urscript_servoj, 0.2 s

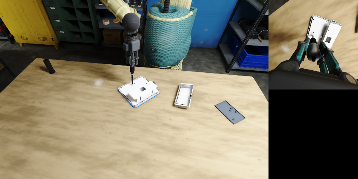R joints 139 20 63 106 -47 -74 -92, 612 59 220, 1 1 -100, 33 94 2, 32. Torso joints 393. Base. Camera 1209 475 750, -57 -38 -73, -55 83 -1
servoj([2.4262, 0.3567, 1.1036, 1.8454, -0.8231, -1.2960, -1.6066])
rq_move(181)
set_torso([0.393])
set_base([0.000, 0.000, 0.0000])

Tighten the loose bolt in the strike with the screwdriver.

servoj([2.4225, 0.3564, 1.0990, 1.8477, -0.8284, -1.2885, -1.6065])
rq_move(255)
set_base([0.000, 0.000, -0.0001])
